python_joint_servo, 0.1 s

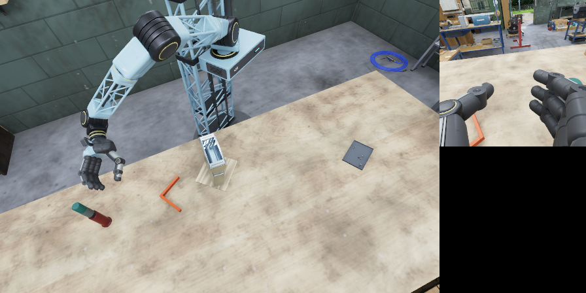R joints 74 61 -42 90 119 88 -34, 144 -866 257, 80 -51 -30, -57 -81 -15, 65, tips 0 -45 175, 30 43 178, 0 43 178, -30 43 178. Torso joints 528. Base. Camera 770 -830 970, -42 39 -82, 78 62 -10
arm.servo_j([1.286, 1.069, -0.734, 1.571, 2.078, 1.539, -0.585])
arm.gripper.move(0.065)
arm.move_thumb(0.000, -0.045, 0.175)
arm.move_index(0.030, 0.043, 0.178)
arm.move_middle(0.000, 0.043, 0.178)
arm.move_ring(-0.030, 0.043, 0.178)
torso.move(0.528)
base.move(0.000, 0.000, 0.000)

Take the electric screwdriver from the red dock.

arm.servo_j([1.349, 1.131, -0.662, 1.576, 2.275, 1.533, -0.721])
arm.move_thumb(0.000, -0.046, 0.175)
arm.move_ring(-0.030, 0.044, 0.178)
